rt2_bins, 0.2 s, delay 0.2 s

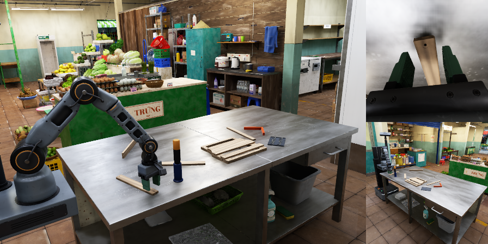R 494 -110 801, 0 -1 -100, -96 -27 0, 48. Base. Camera -3 -1160 1415, 52 81 -28, 83 -55 -4

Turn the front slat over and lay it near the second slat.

0 128 129 122 128 128 128 124 128 128 128
